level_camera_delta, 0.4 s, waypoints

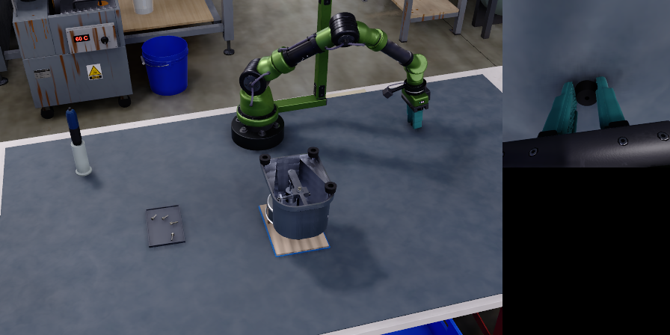R 513 1194 1739, 14 99 4, -25 0 97, 27. Camera 1209, -1 62 78, 100 2 0

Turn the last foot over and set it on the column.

R479463477526529513473
